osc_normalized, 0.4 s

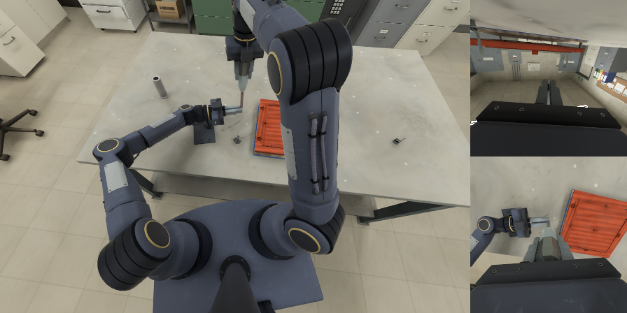R 560 -122 266, 0 1 -100, -2 -100 -1, 34. L 560 -112 94, -2 -100 0, 100 -2 0, 4. Base. Camera 37 -10 690, 45 -7 -89, -16 -99 0

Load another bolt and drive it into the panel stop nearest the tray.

[-0.004, 0.003, 0.025, 0.000, 0.000, 0.000, 0.98, 0.000, 0.000, 0.000, 0.000, 0.000, 0.000, 0.87, 0.000, 0.000, 0.000]
